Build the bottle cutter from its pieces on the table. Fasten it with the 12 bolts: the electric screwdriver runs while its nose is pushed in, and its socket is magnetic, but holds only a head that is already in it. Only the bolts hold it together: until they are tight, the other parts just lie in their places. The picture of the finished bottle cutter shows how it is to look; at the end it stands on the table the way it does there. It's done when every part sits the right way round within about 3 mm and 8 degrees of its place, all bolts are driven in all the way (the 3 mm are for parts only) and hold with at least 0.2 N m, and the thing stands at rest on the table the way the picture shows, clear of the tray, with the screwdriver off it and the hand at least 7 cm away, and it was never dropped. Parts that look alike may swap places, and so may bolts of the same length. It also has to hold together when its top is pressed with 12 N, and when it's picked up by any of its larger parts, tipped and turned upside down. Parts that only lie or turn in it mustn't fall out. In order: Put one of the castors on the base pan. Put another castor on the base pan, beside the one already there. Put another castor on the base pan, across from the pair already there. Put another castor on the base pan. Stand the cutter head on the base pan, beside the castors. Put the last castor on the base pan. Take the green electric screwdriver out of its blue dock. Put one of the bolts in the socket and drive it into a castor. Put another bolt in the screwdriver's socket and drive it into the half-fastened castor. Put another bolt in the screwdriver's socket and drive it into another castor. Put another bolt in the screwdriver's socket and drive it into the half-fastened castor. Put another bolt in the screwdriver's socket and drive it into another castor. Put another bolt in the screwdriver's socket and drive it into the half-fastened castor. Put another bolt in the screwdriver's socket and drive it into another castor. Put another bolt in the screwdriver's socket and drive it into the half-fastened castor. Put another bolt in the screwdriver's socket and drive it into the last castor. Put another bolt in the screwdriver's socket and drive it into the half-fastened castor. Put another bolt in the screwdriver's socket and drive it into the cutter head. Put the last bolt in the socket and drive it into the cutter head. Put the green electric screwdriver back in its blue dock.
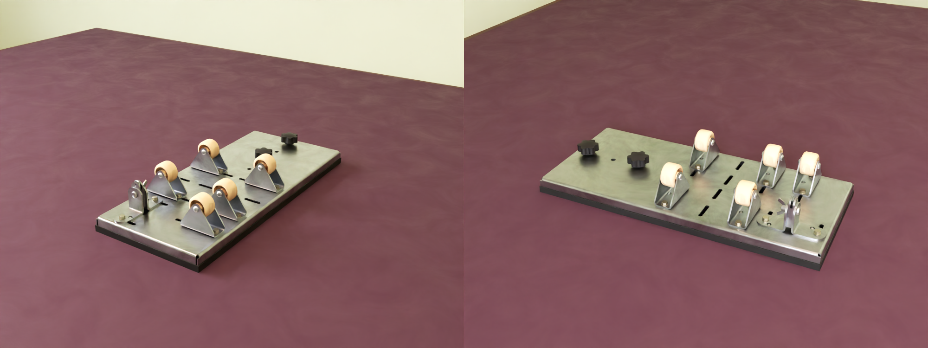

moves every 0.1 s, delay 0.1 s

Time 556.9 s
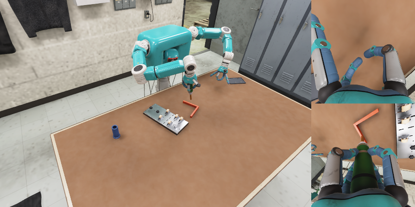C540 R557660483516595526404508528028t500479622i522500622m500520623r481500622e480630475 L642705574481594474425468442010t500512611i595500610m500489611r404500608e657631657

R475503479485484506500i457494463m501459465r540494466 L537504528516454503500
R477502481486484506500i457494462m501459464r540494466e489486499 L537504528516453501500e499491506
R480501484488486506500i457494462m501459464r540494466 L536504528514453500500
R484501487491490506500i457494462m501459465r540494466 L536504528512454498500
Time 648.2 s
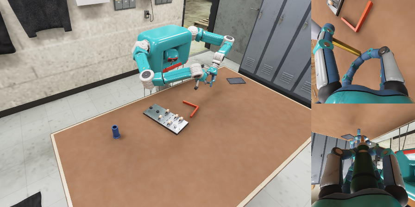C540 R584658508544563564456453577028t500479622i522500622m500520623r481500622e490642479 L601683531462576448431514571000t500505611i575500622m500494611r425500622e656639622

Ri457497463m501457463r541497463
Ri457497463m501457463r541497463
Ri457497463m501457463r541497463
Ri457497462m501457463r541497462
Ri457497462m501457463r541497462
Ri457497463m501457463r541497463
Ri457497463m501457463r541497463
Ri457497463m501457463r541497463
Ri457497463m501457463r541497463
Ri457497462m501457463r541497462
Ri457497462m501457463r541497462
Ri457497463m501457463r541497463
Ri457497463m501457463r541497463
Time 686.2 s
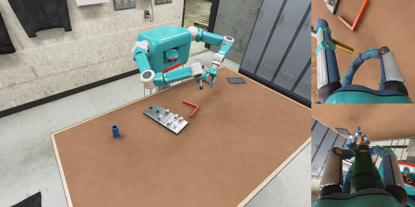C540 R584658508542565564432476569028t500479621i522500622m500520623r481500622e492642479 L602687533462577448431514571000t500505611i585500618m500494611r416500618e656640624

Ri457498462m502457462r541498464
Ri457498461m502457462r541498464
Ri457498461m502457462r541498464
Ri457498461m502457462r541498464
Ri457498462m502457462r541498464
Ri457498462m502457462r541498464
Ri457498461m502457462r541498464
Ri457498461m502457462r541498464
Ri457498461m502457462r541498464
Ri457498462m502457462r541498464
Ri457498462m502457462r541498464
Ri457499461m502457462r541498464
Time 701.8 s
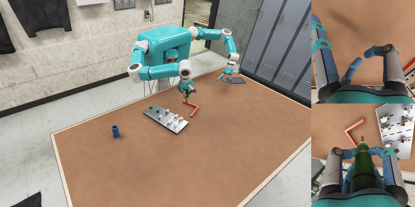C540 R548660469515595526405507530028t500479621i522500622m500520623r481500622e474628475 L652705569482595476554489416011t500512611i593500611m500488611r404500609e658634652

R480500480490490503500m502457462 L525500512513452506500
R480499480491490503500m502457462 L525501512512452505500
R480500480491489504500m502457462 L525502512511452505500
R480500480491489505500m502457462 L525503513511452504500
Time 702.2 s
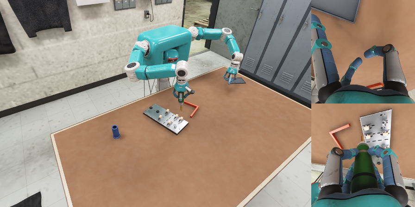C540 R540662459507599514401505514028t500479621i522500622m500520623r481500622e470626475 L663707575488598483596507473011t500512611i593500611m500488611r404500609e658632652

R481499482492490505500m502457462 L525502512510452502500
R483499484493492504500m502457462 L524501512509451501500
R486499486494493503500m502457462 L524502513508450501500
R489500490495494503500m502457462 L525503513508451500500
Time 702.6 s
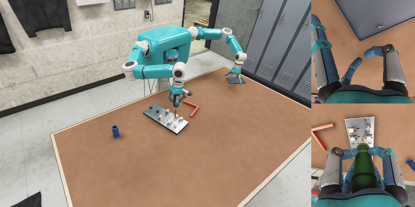C540 R532663451499600503400499499028t500479621i522500622m500520623r481500622e467624475 L674708580493599491589510545011t500512611i593500611m500488611r404500609e658632651

R492501493497496502500m502457462 L525502512507452499500
R496502496498498501500m502457462 L521501511506457498500
R498502499m502457462 L516501509504466498500
R499502501m502457462 L511503506503477498500
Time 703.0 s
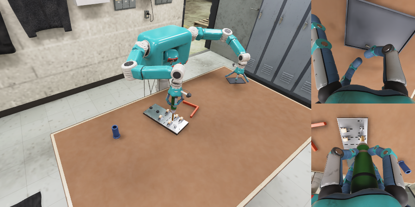C540 R529665448496600499400496494028t500479621i522500622m500520623r481500622e465624475 L684710585498600498541502591011t500512611i593500611m500488611r404500609e658632649

R499501501m502457462 L505505503501489499500
R499500501m502457462 L501505502500496500500e500500497
R500499502m502457462 L500504501
R500499502m502457462 L500502500
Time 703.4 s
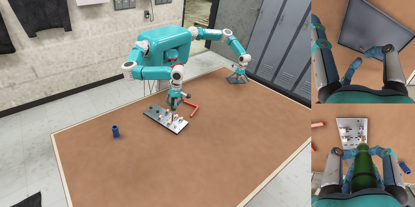C540 R529666448496600499400496494028t500479621i522500622m500520623r481500622e465625475 L687712586499600500526500597011t500512611i593500611m500488611r404500609e658633648

Rm502457462 L499501501
Rm502457462
Rm502457462
Rm502457462
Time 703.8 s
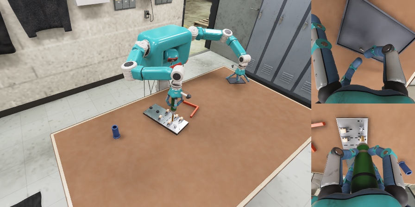C540 R529667448496600499400496494028t500479621i522500622m500520623r481500622e465625475 L687713586499600500526500597011t500512611i593500611m500488611r404500609e658633648

Rm502457462
Rm502457462
Rm502457462
Rm502457462
Rm502457462
Rm502457462
Rm502457462
Rm502457462
Rm502457462
Rm502457462
Rm502457462
Rm502457462
Rm502457462
Rm502457462
R500499501m502457462
R500505501m502457462
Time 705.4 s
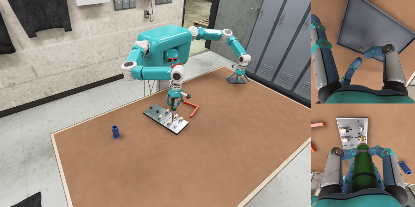C540 R529667448496600499400496494028t500479621i522500622m500520623r481500622e465625475 L687713586499600500526500597011t500512611i593500611m500488611r404500609e658633648

R500510501m502457462
R500512501m502457462
R500511501m502457462
R500508501m502457462
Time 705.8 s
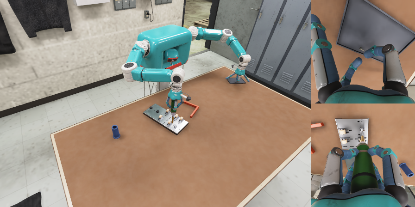C540 R529671448496600499400496494028t500479621i522500622m500520623r481500622e465627475 L687713586499600500526500597011t500512611i593500611m500488611r404500609e658633648

R499505501m502457462
R499503501m502457462
R499501501m502457462
R499500501m502457462
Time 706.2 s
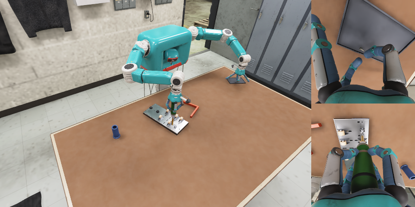C540 R529675448496600499400496494028t500479621i522500622m500520623r481500622e464629475 L687713586499600500526500597011t500512611i593500611m500488611r404500609e658633648

Rm502457462
R500499501m502457462
R500499501m502457462
R500500501m502457462
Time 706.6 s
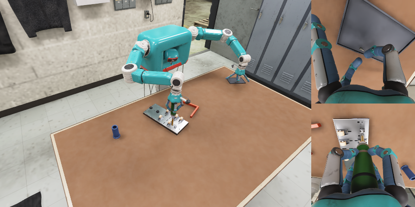C540 R529676448496600499400496494028t500479621i522500622m500520623r481500622e464629475 L687713586499600500526500597011t500512611i593500611m500488611r404500609e658633648

R499500501m502457462
Rm502457462
Rm502457462
Rm502457462
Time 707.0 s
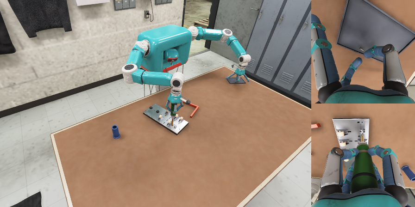C540 R529677448496600499400496494028t500479621i522500622m500520623r481500622e464629475 L687713586499600500526500597011t500512611i593500611m500488611r404500609e658633648

Rm502457462
Rm502457462
R500498501m502457462
R500501501m502457462
R499503501m502457462
R499504501m502457462
R499506501m502457462r541500465
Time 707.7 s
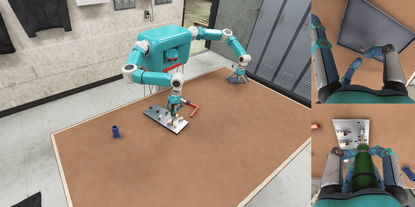C540 R529678448496600499400496494028t500479621i522500622m500520623r481500622e464630475 L687713586499600500526500597011t500512611i593500611m500488611r404500609e658633648

Rm502457462
R499504501m502457462
R499504501m502457462
R499505501m502457462
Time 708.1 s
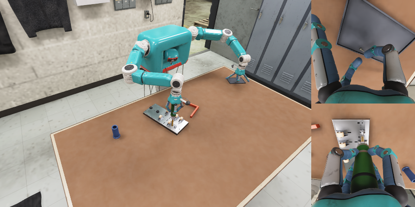C540 R530679448497600498400497494028t500479621i522500622m500520623r481500622e464630475 L687713586499600500526500597011t500512611i593500611m500488611r404500609e658633648

Rm502457462
R499505501m502457462
Rm502457462
Rm502457462
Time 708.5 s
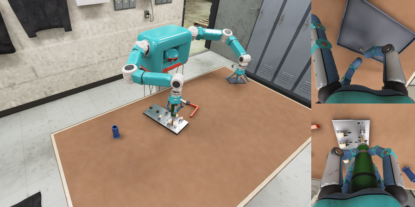C540 R530679448497600498400497494028t500479621i522500622m500520623r481500622e464630475 L687713586499600500526500597011t500512611i593500611m500488611r404500609e658633648

R498506501m502457462
Rm502457462
Rm502457462
Rm502457462
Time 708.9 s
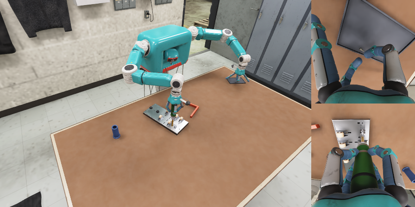C540 R530679448497600498400497494028t500479621i522500622m500520623r481500622e464631475 L687713586499600500526500597011t500512611i593500611m500488611r404500609e658633648

Rm502457462
Rm502457462
R499506501m502457462
Rm502457462
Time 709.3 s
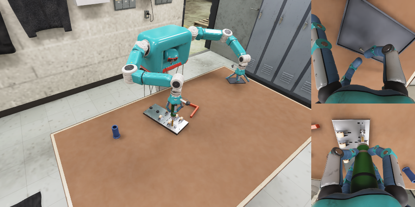C540 R530679448497600498400497494028t500479621i522500622m500520623r481500622e464631475 L687713586499600500526500597011t500512611i593500611m500488611r404500609e658633648

Rm502457462
R498506500m502457462
Rm502457462
Rm502457462
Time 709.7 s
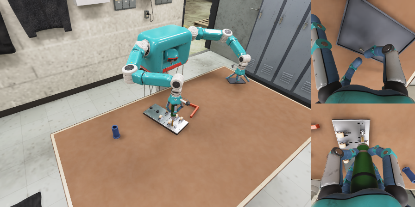C540 R530680448497600498400497494028t500479621i522500622m500520623r481500622e464631475 L687713586499600500526500597011t500512611i593500611m500488611r404500609e658633648

Rm502457462
R499506501m502457462
Rm502457462
R498506501m502457462
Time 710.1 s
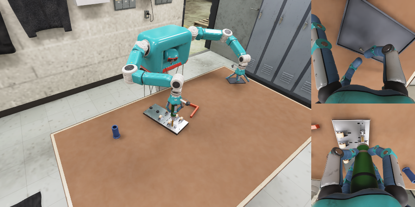C540 R530680448497600498400497494028t500479621i522500622m500520623r481500622e464631475 L687713586499600500526500597011t500512611i593500611m500488611r404500609e658633648

R498506501m502457462
Rm502457462
R499507501m502457462
Rm502457462
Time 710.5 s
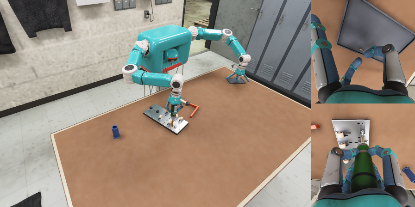C540 R530680448497600498400497494028t500479621i522500622m500520623r481500622e464631475 L687713586499600500526500597011t500512611i593500611m500488611r404500609e658633648

R498506501m502457462
Rm502457462
Rm502457462
Rm502457462
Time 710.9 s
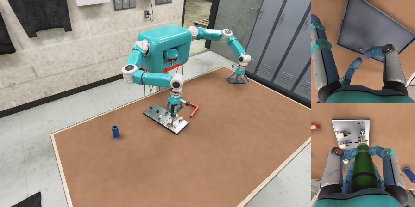C540 R530680448497600498400497494028t500479621i522500622m500520623r481500622e464631475 L687713586499600500526500597011t500512611i593500611m500488611r404500609e658633648

R499507501m502457462
Rm502457462
Rm502457463
Rm502457462
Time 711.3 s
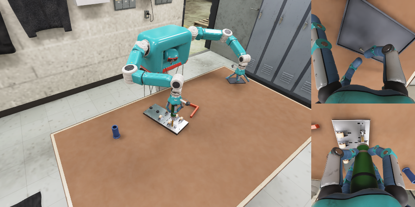C540 R530680448497600498400497494028t500479621i522500622m500520623r481500622e464631476 L687713586499600500526501597011t500512611i593500611m500488611r404500609e658633648

Rm502457462
Rm502457462
Rm502457462
Rm502457462
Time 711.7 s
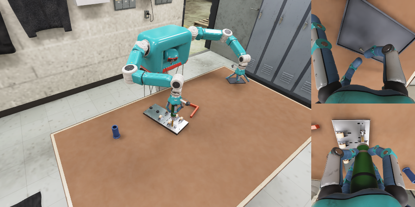C540 R530680448497600498400497494028t500479621i522500622m500520623r481500622e464631476 L687713586499600500526500597011t500512611i593500611m500488611r404500609e658633648

Rm502457462
Rm502457463
Rm502457463
Rm502457462
Rm502457462
Rm502457463
Rm502457463
Rm502457463
Rm502457463
Rm502457463
Rm502457463
Rm502457463
Rm502457463
Rm502457463
Rm502457463
Rm502457463
Rm502457463
Rm502457463
Rm502457463
Rm502457463
Rm502457463
Rm502457463
Rm502457463
Rm502457463
Rm502457463
Rm502457463
Rm502457463
Rm502457463
Rm502457463
Rm502457463
Rm502457463
Rm502457463
Rm502457463
R498506501m502457463 L500499500500501500500
R498500501m502457463 L499502500495507502500
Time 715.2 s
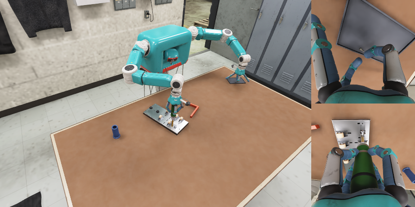C540 R530680448497600498400497494028t500479621i522500622m500520623r481500622e464631475 L687713586499600500526500597011t500512611i593500611m500488611r404500609e658633648

R498493501m502457463 L499507500489514504500
R499483501m502457463 L500509501488514504500
R499475501m502457463 L500508501491510503500
R499471501m502457462 L499506501495505501500
